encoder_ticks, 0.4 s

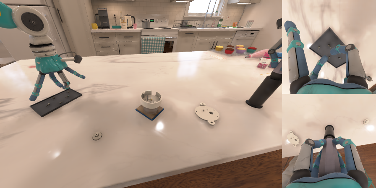R joints 59 89 -61 101 -85 81 -12, 427 -465 152, 0 1 -100, -78 -62 0, 25, tips 0 -19 123, 20 0 123, 0 20 123, -18 0 122. L joints 76 50 -85 78 -90 71 -81, 536 270 46, 0 0 -100, -56 -83 0, 14, tips 0 14 111, 92 0 112, 0 -14 111, -93 0 111. Torso joints 411. Base. Head -5 35. Camera 165 -8 259, 82 -7 -58, -8 -100 0
2718,3055,1351,3203,1085,2971,1914,25,0,-19,123,20,0,123,0,20,123,-18,0,122,2913,2618,1076,2938,1027,2858,1129,14,0,14,111,92,0,112,0,-14,111,-93,0,111,411,0,0,2048,1993,2447

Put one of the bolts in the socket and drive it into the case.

2718,3055,1351,3203,1086,2971,1914,10,1,11,102,-23,0,85,3,-21,89,22,0,86,2898,2613,1071,2935,1017,2844,1034,14,0,13,111,96,0,108,0,-14,111,-96,0,108,411,0,0,2048,1994,2447
